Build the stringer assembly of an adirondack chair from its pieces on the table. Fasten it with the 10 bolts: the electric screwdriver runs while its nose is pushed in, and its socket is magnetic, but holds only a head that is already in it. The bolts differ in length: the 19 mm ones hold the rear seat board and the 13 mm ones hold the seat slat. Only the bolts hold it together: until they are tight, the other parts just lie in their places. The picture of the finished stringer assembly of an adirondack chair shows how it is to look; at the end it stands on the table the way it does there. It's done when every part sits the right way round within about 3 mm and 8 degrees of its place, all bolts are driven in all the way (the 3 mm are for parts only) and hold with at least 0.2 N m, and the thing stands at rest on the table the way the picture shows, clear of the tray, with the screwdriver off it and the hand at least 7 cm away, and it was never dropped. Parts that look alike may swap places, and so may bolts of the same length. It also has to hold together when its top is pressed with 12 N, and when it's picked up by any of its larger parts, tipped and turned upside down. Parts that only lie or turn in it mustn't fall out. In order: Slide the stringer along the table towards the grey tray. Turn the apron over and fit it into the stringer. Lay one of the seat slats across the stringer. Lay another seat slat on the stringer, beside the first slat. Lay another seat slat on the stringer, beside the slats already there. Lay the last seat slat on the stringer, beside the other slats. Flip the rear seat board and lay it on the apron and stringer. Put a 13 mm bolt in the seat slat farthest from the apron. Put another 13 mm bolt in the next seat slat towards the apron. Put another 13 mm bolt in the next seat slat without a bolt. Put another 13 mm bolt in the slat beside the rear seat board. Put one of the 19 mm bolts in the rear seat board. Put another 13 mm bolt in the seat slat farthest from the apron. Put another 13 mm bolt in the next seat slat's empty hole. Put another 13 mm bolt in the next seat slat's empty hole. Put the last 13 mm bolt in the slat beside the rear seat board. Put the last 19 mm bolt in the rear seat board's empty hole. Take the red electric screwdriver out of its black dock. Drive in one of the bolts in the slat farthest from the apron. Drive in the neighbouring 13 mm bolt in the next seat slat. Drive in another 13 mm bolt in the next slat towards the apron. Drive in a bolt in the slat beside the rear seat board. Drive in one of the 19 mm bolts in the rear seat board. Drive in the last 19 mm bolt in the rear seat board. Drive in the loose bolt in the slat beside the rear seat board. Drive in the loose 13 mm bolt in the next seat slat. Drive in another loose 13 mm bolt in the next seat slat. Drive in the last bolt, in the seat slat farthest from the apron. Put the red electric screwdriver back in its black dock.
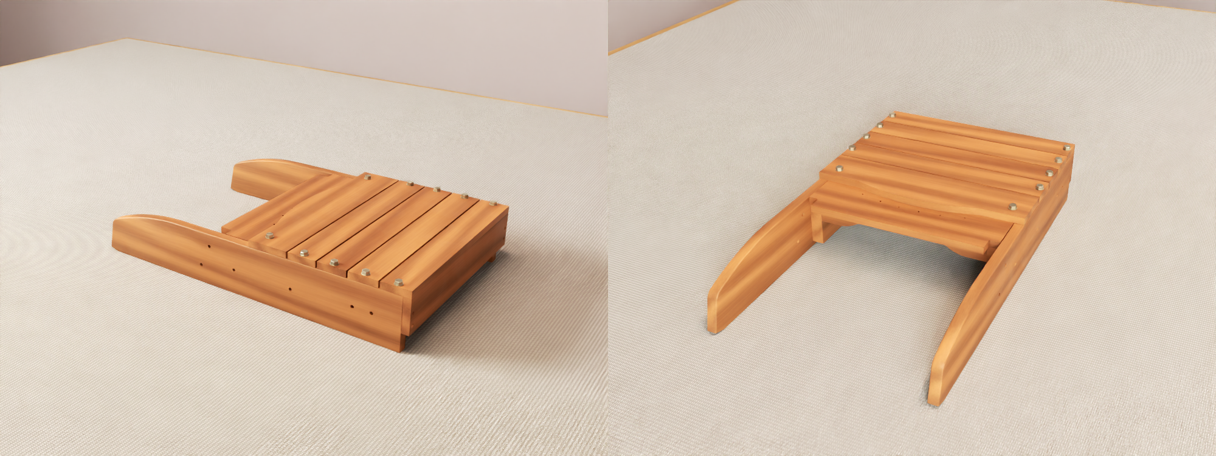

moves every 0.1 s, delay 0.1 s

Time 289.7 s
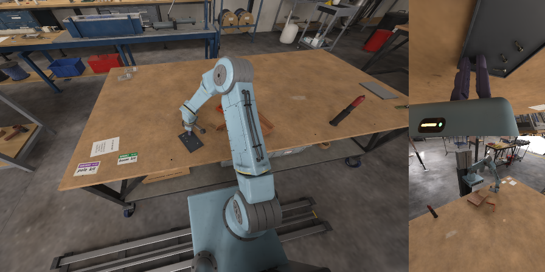C553 R476666382493600502465500406010e520552348

hold
hold
hold
hold
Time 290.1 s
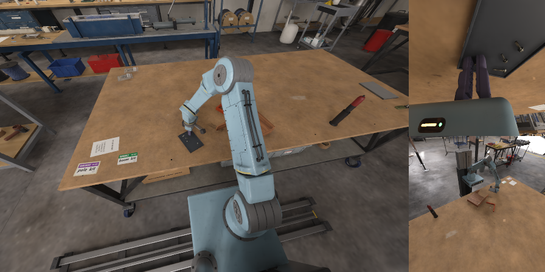C553 R476666382493600502465500406006e520552348

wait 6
R502494501
R505482501500502499500
R517475500499510496500e511484488
R535478499496521493500
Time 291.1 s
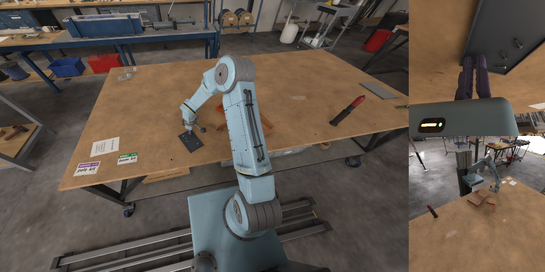C553 R477664383494600502465500407006e521550347

R548485498494529491500
R551488498492531491500
R550490497491531492500
R553492497490532492500
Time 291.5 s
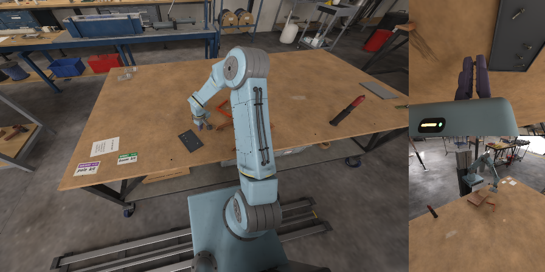C553 R495655382505600495432500427006e527544342

R551492497490532493500
R550492498489532495500
R549493498489532496500
R549493498488532498500
